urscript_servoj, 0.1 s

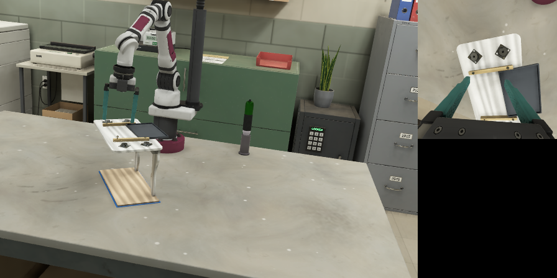R joints 6 18 99 -24 72 -43, 392 -57 225, 4 -7 -100, -33 94 -8, 80. Camera 1778 473 669, -94 -15 -32, -19 98 9
servoj([0.1066, 0.3144, 1.7194, -0.4148, 1.2515, -0.7547])
rq_move(0)

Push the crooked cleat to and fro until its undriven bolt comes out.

servoj([0.1126, 0.3080, 1.7329, -0.4305, 1.2556, -0.7526])
